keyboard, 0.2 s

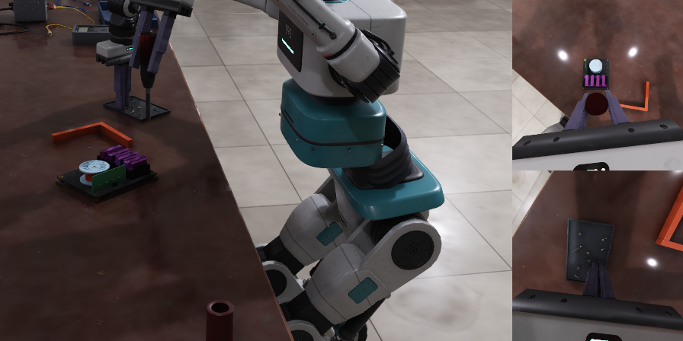R -308 742 1979, -5 100 4, -68 0 -73, 2. L -212 539 1670, -24 90 -36, -84 -1 54, 38. Base. Camera 758, 2 42 91, 100 -4 0

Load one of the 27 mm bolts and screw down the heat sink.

R> r9 s1 x2 L> x12
